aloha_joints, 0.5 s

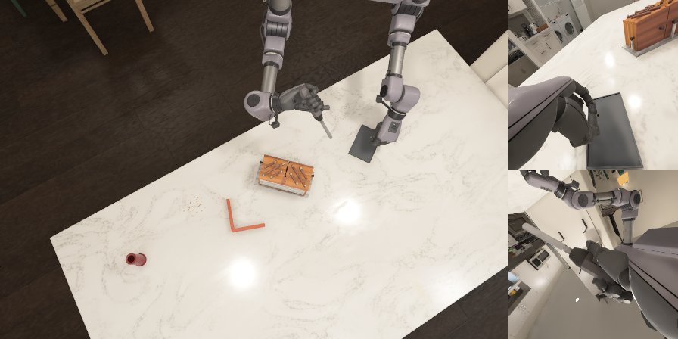R joints -6 1 91 -67 94 -22, 370 -45 419, 55 70 46, -79 62 1, 0, tips 65 96 78, 20 33 76, 5 29 63, -10 28 59, -27 39 71. L joints -31 -3 103 14 -37 -8, 273 214 54, -1 -20 -98, -100 2 1, 0, tips 16 -41 107, 21 -53 108, 5 -44 68, -12 -41 60, -27 -38 54. Torso joints 630. Base. Camera 864 -172 1358, -28 -5 -96, -16 99 0
[-0.534, -0.047, 1.804, 0.246, -0.651, -0.141, 0.00, 0.016, -0.041, 0.107, 0.021, -0.053, 0.108, 0.005, -0.044, 0.068, -0.012, -0.041, 0.060, -0.027, -0.038, 0.054, -0.113, 0.014, 1.580, -1.178, 1.645, -0.377, 0.00, 0.065, 0.096, 0.078, 0.020, 0.033, 0.076, 0.005, 0.029, 0.063, -0.010, 0.028, 0.059, -0.027, 0.039, 0.071, 0.630, 0.000, 0.000, 0.000]

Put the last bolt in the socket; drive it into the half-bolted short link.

[-0.379, 0.005, 1.845, 0.670, -0.871, -0.107, 0.00, 0.017, -0.043, 0.106, 0.021, -0.050, 0.106, 0.005, -0.044, 0.067, -0.012, -0.041, 0.060, -0.027, -0.038, 0.054, -0.114, 0.014, 1.583, -1.179, 1.643, -0.373, 0.00, 0.065, 0.095, 0.080, 0.020, 0.033, 0.071, 0.005, 0.031, 0.059, -0.010, 0.029, 0.056, -0.027, 0.040, 0.069, 0.630, 0.000, 0.000, 0.000]
